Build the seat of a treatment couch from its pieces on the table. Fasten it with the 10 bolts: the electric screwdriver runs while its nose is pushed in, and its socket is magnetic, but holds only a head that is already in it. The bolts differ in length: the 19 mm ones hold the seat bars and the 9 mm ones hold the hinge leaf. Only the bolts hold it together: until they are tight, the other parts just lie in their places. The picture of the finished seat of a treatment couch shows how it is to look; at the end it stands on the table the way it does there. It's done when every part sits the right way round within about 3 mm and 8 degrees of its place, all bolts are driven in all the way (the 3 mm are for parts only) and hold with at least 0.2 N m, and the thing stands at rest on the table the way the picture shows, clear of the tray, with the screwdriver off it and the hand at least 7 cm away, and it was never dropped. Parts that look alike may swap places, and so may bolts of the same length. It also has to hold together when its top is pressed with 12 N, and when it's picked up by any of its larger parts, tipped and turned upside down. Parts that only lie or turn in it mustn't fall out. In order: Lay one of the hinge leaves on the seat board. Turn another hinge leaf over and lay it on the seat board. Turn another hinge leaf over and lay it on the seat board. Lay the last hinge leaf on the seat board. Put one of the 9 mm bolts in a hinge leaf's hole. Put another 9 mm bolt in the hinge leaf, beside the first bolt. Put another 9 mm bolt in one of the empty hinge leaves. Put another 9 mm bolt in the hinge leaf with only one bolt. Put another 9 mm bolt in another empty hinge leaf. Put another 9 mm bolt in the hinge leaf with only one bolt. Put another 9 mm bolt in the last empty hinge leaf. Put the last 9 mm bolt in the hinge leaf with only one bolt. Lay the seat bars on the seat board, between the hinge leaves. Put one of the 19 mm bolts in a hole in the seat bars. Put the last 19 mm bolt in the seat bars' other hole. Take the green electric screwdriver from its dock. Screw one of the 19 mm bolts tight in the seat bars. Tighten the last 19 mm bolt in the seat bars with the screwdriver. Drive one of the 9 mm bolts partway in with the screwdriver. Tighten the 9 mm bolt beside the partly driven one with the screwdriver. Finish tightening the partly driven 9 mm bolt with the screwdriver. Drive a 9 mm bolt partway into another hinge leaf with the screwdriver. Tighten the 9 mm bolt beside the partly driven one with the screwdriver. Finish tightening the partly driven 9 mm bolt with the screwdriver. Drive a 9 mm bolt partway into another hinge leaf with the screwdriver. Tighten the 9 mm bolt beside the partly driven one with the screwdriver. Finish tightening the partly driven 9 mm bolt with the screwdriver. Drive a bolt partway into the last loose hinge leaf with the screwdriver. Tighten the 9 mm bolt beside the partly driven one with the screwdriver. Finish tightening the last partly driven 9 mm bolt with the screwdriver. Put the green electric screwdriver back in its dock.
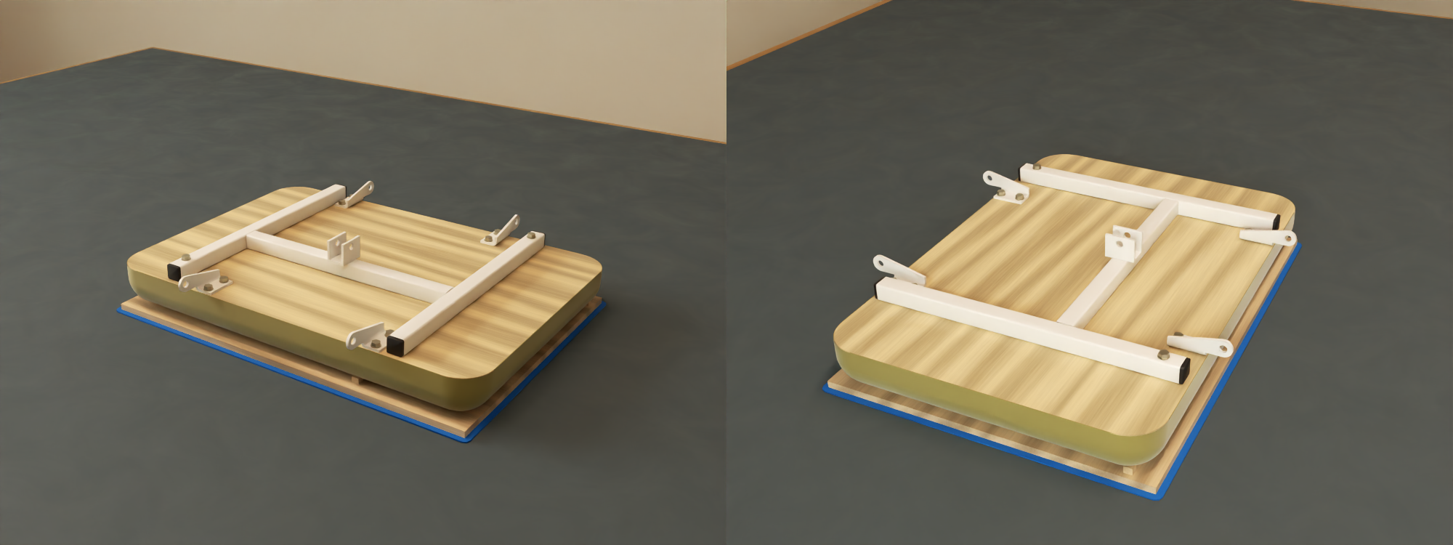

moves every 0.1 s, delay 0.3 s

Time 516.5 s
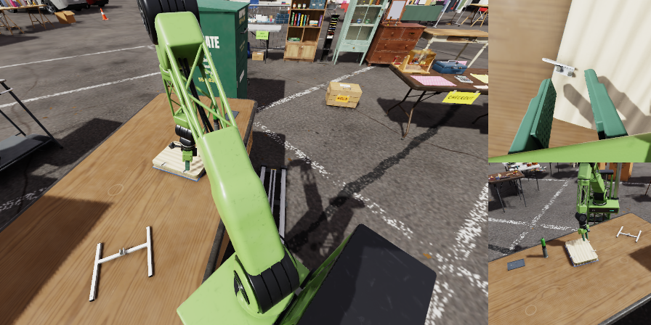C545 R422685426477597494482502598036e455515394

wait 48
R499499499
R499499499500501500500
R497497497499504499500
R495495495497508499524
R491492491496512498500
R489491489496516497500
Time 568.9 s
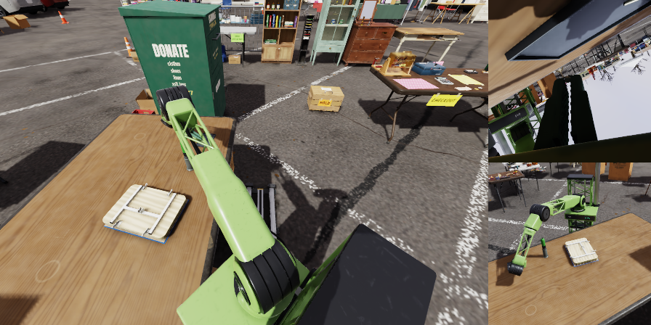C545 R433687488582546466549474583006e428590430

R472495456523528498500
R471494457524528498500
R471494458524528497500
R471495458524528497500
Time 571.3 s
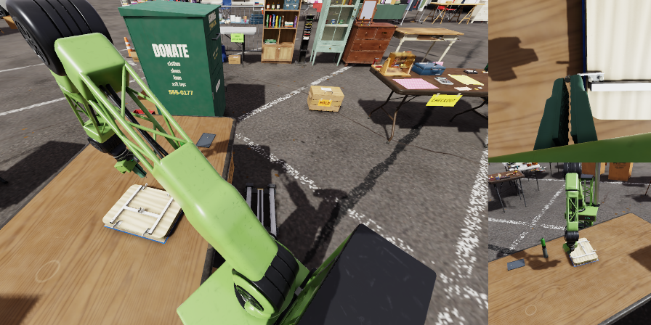C545 R377677401531595500494502400006e410521363

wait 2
B499502502
B492509510
B482520522
B472532534
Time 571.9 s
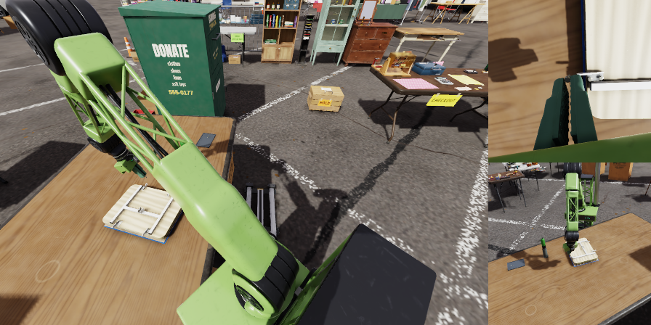C545 R377677401531595500494502400006e410521363

R499500499 B467538541
B469538540
B476533533
B485521522
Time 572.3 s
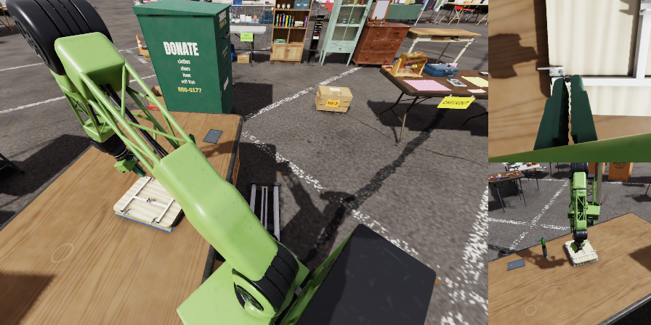C545 R377677401531595500494502400006e409521358

hold
hold
hold
hold
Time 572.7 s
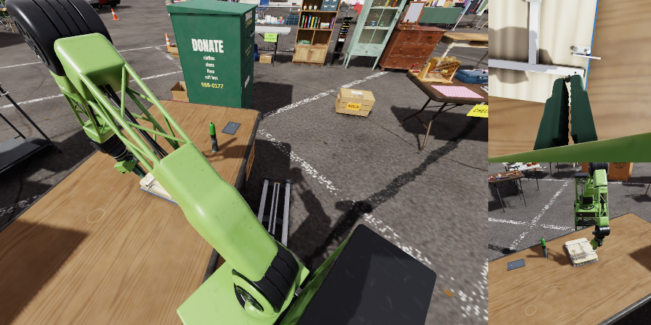C544 R377677401531595500494502400006e410521364

hold
hold
hold
hold
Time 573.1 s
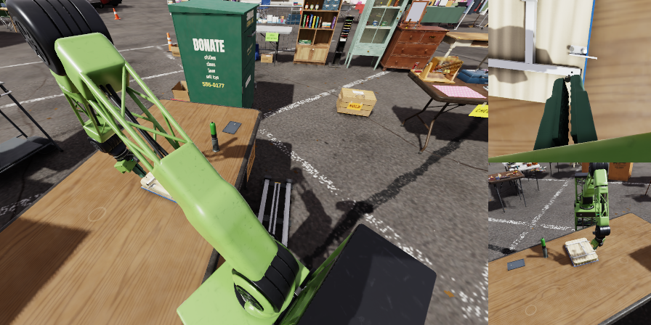C545 R377677401531595500494502400006e411521364

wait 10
R500501500
R500502500
R500505500
R500508500
R499511500
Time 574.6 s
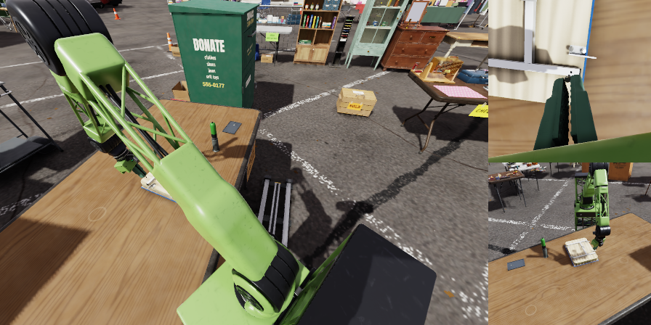C545 R377677401531595500494502400006e410521364

R499513500
R500512500
R500509500
R500506500
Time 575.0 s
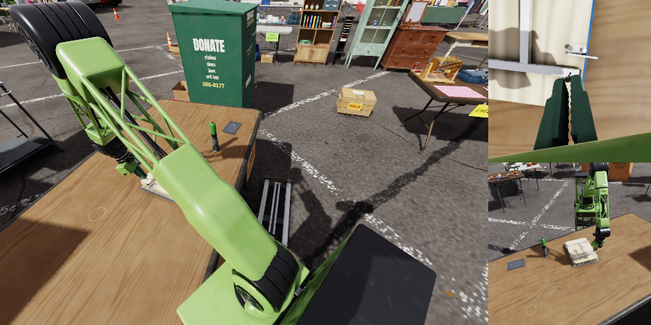C545 R376682401531595500494502400006e408524365

R500505500
R500503500
R500502500
R500502500
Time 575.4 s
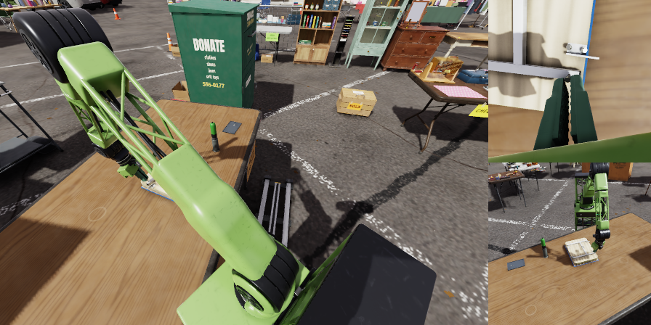C545 R377685401531595500494502400006e407527366

hold
hold
hold
hold
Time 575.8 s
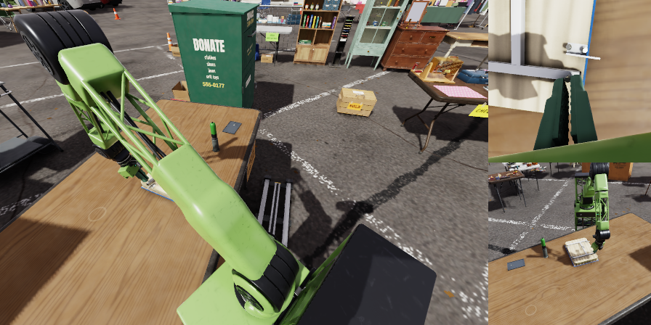C545 R377686401531595500494502400006e407527366

hold
hold
hold
hold
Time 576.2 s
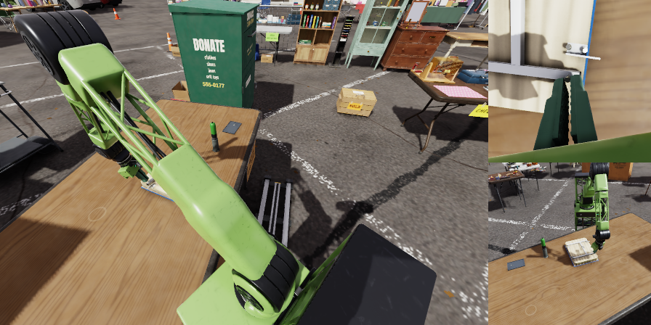C545 R377686401531595500494502400006e407527366

R500502500
R500503500
R500504500
R500504500
R500504500
R500503500
R500503500
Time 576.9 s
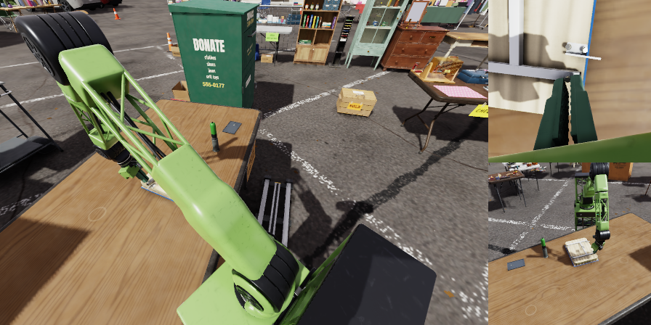C545 R377687401531595500494502400006e406528367

R500503499
R500503499
R500502499
hold
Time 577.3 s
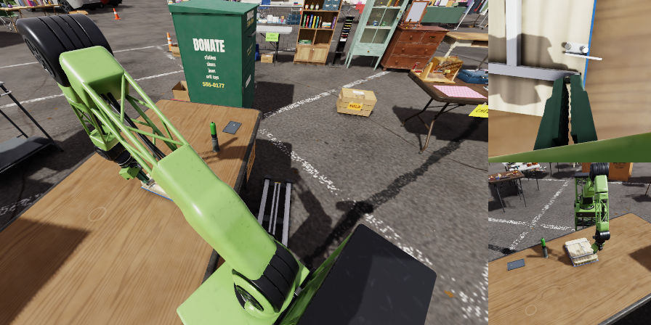C545 R377689401531595500494502400006e405529367

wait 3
R500502499500500500514
R500502499500500500506
hold
hold
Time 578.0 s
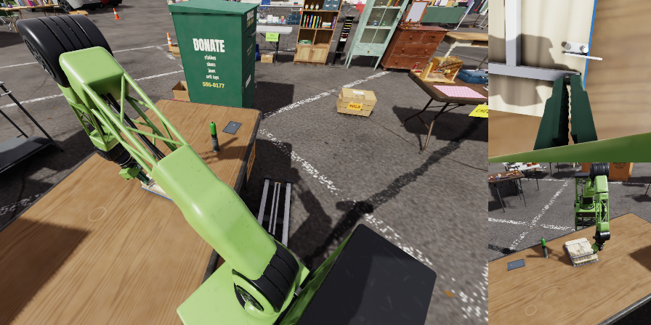C545 R376689401531595500494502400006e405529367

hold
hold
R500498501
R500496501
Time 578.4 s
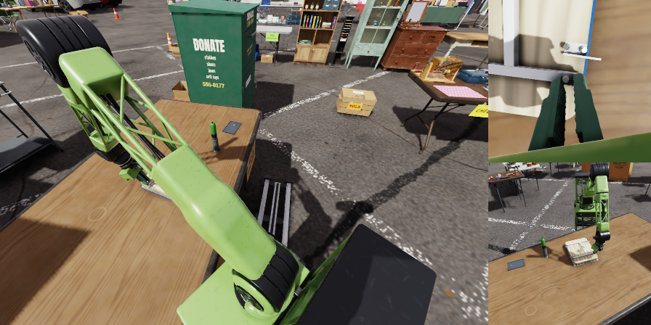C545 R377689401531595500494502400012e405529367

R500493500
R500490500
R500488500500500500524
R500487500
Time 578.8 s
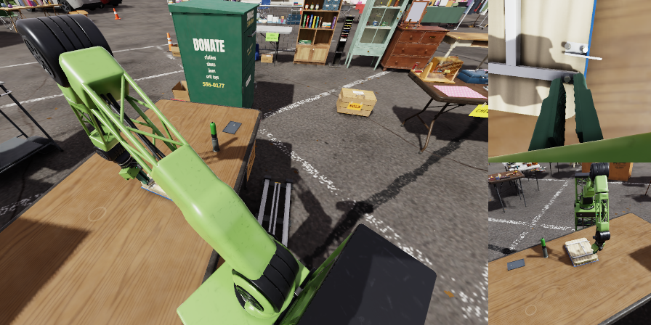C545 R377688401531595500494502400012e405529367

R500490500
R500494500
R500498500
R500499500
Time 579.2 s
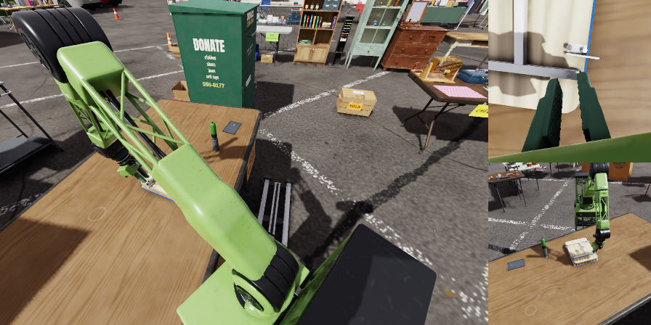C545 R377683401531595500494502400034e408525365

hold
hold
hold
hold
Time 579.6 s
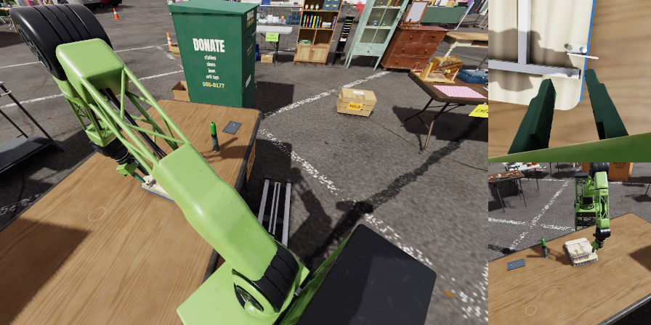C545 R377682401531595500494502400036e408524365

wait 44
R499500501499499501500
R499499503498498502500
R499498508496496505500
R498498512495493508500
R497499516493491511500
R496500518491489513500
R496500520490488514500
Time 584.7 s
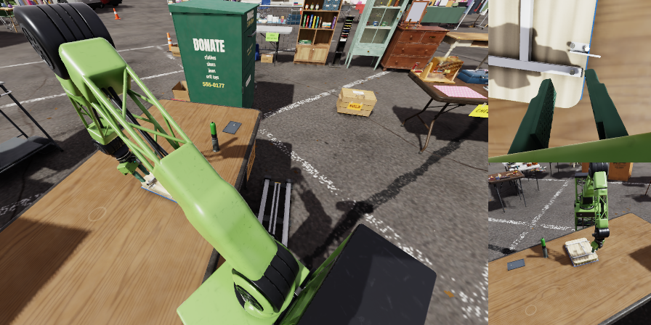C545 R376681403526596497498498400036e411523368

R496501520490488514500
R496501520489488514500
R496502520489487515500
R497502521489486516500
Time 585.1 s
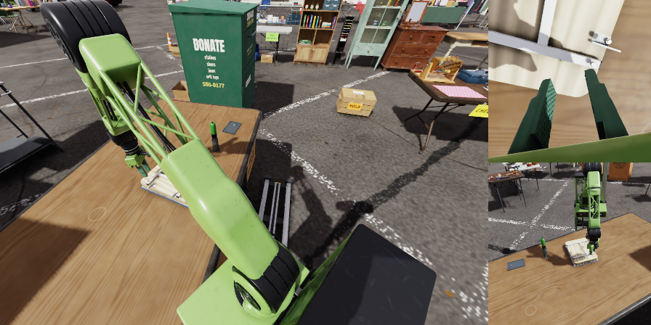C545 R375681410512599489514487402036e417524374

R497501523488485517500
R497501525487484518500
R497501527485483520500
R497500529484481522500
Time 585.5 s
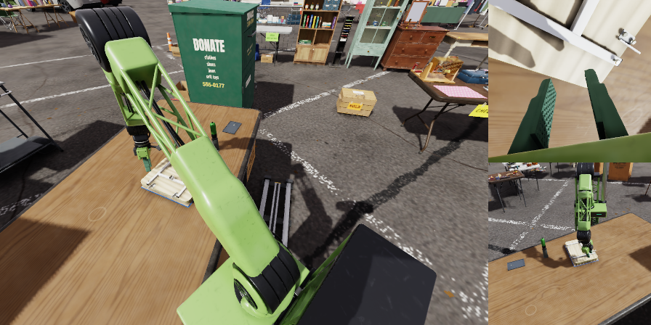C545 R373682420492595471539476411036e425530390

R497500532483480523500
R498499533482479524500
R499499533482478525500
R501499533482479524500
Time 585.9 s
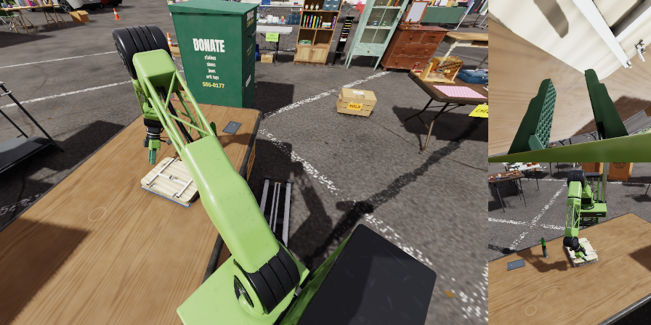C545 R372682432477582447568475431036e431545408

R501499530483481521500
R502499524486484517500
R501499516490489512500
R501499509494494507500
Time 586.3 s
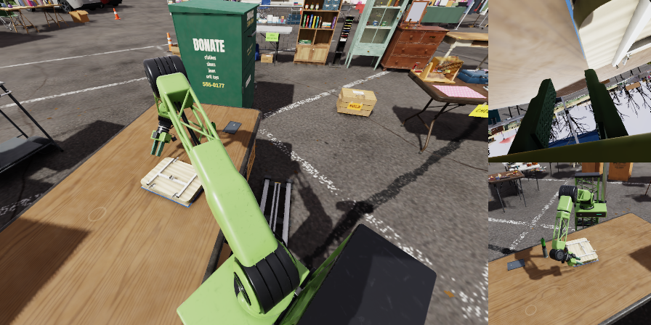C545 R372681446474556421592489461036e432572425

R501500504497497503500
hold
hold
hold
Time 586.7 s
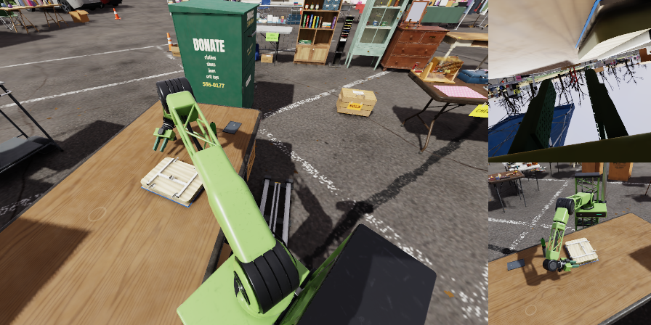C545 R373681453478542412597500475036e432585430

hold
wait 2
B502497495
B507491483
B513482467
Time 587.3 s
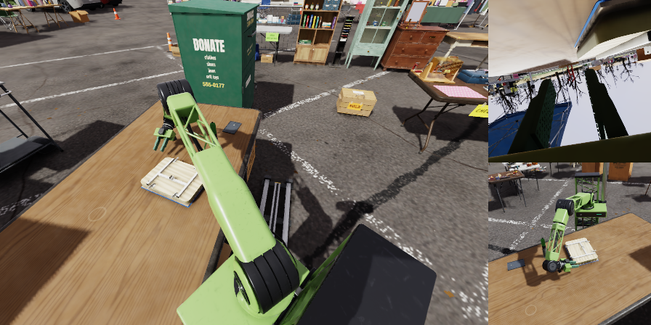C545 R373681453478541412597500476036e432585430

B518473453
B523467441
B528464433
B532463429
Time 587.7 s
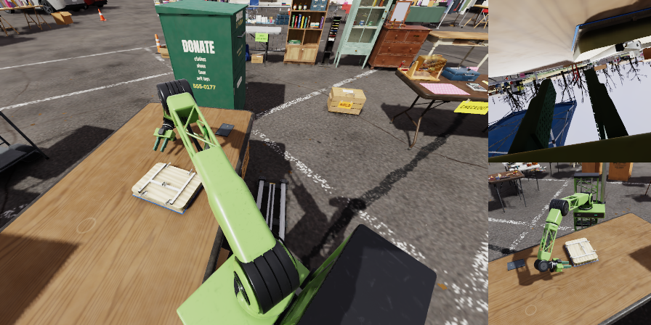C545 R373681453478542412597500476036e429585426

B535464429
B535468432
B532473438
B527478447
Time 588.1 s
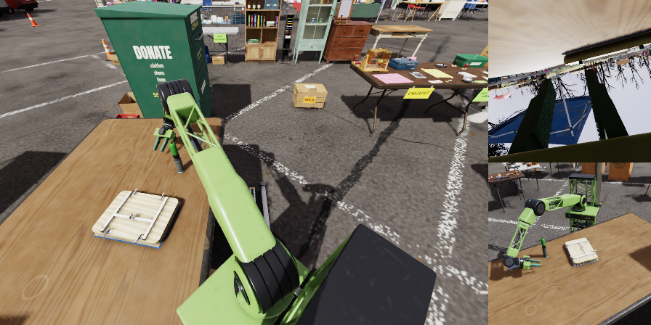C545 R373681453478541412597500476036e432585430

B521485460
B514492475
hold
hold
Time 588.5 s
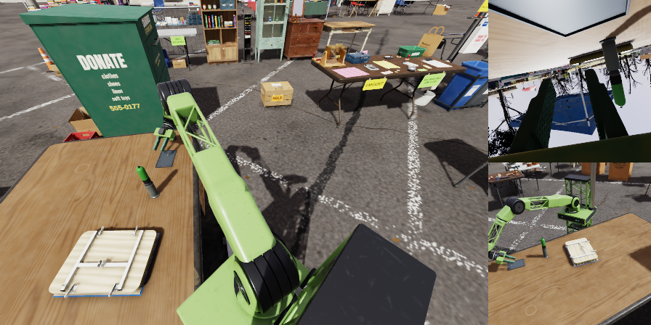C545 R373681453478541412597500476036e432585429

hold
hold
hold
hold
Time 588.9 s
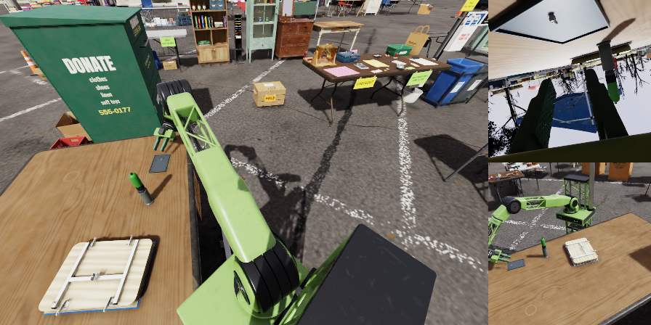C545 R373681453478541412597500476036e432585430

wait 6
R500501500
R500502500
R500506500
R500512500
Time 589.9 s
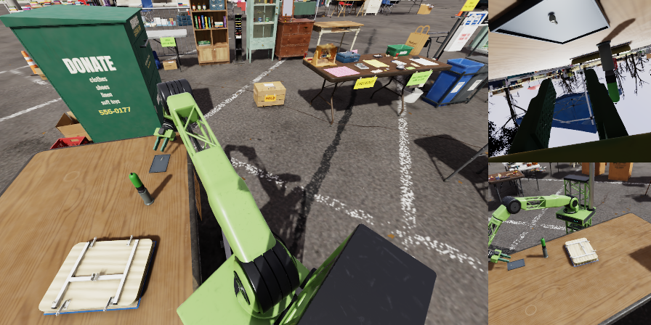C545 R373681453478541412597500476036e432585430

R500517501
R500517501
R500514500
R500508500
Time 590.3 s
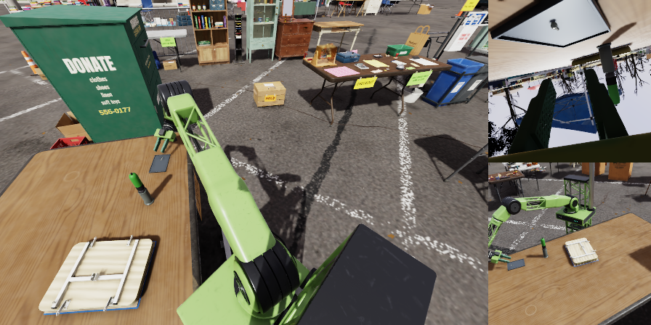C545 R373684453478541412597500476036e431588431

R500504500
hold
hold
hold
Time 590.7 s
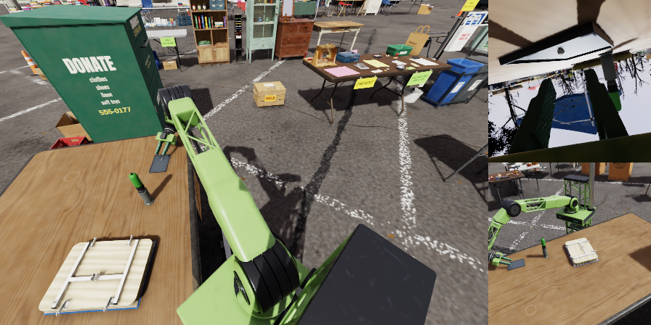C545 R373689453478541412597500476036e431591431

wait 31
R500501500
R500503500500500500477
R500506500500499500500
R500508500
R500509499500499500500
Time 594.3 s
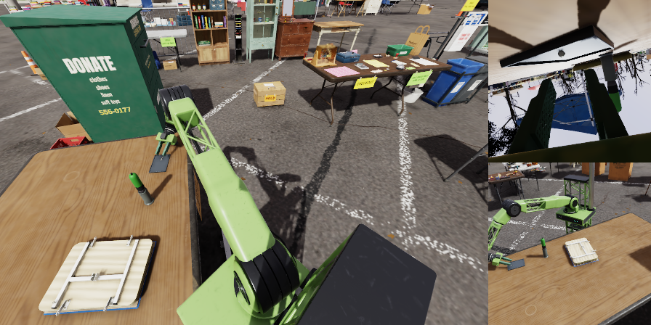C545 R373690453478541412597500476036e431592432

R500509500
R500508500
R500507500
R500506500
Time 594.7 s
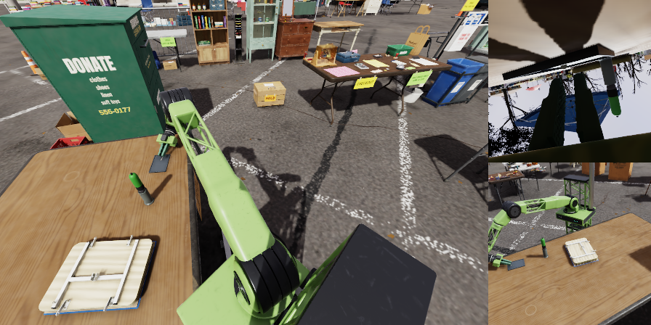C545 R373694453480541411597500477013e430595432

R499505500
R500503500
R500502500
hold
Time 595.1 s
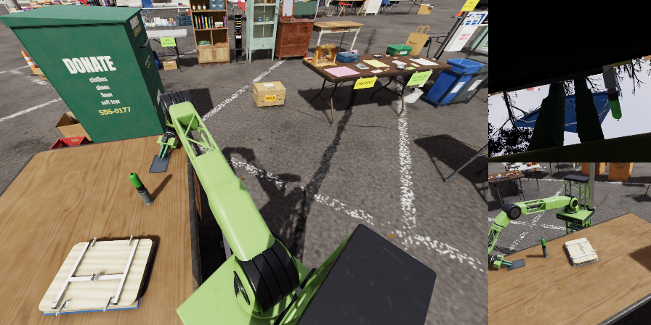C545 R373696453479541411597500477013e430597432

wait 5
R500502500500500500493
R500502500500500500493
R500502500500500500490
hold
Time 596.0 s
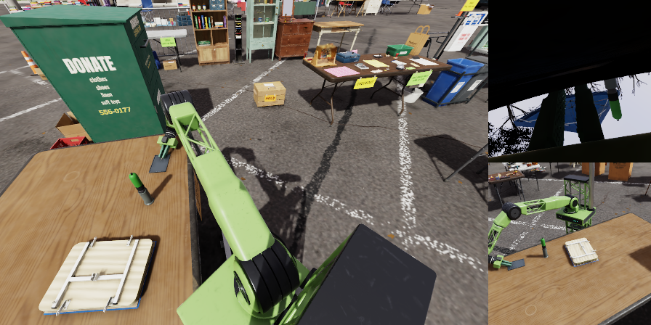C545 R373696453479541411597500477010e430598433

hold
hold
hold
hold
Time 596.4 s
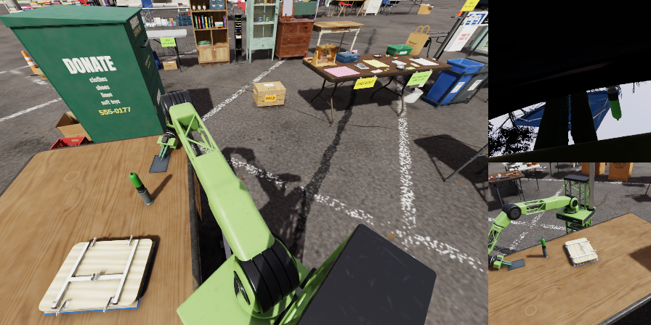C545 R373696453479541411597500477006e430598433

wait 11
R500501500
R500500500
R500497500
R501492500501499500500
R503487499503497501500
R507483497506495503500
R512478495510491506500
R518475493515486510500
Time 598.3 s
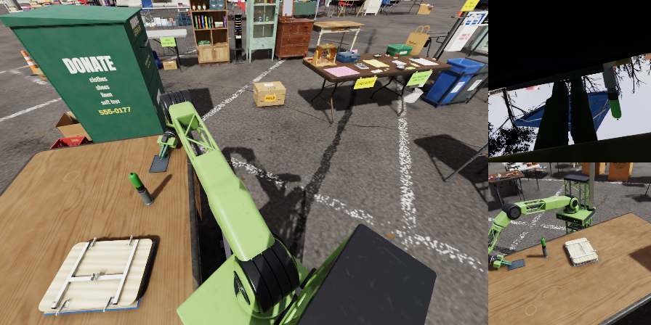C545 R373694453480542411598501478006e430594432

R523474491520481512500
R526474490522479513500
R527474491523478514500
R526475493524478514500
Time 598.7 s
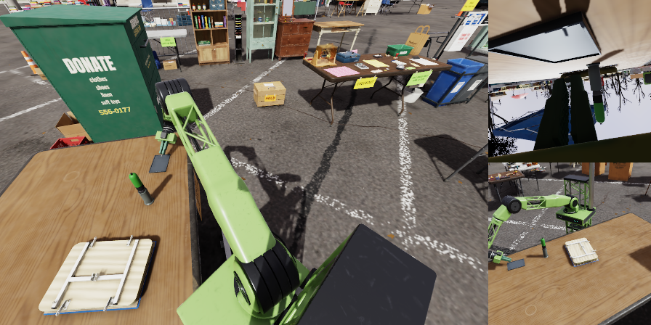C545 R379685451488555417599515495006e432574425

R525474493524478514500
R524474493524478514500
R524474493523478514500
R523473493523478514500
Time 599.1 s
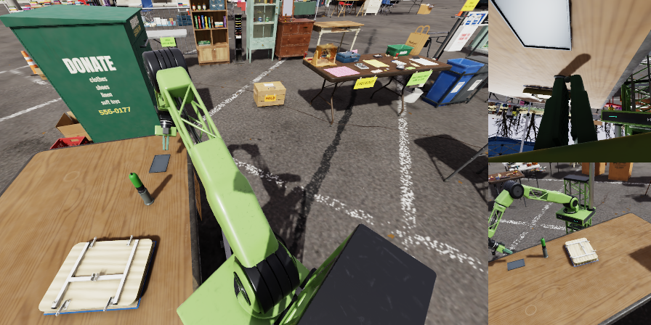C545 R389676448496575434591529528006e435552415

R522472494524478515500
R522471494524479515500
R521471494522480514500
R518473494521481513500
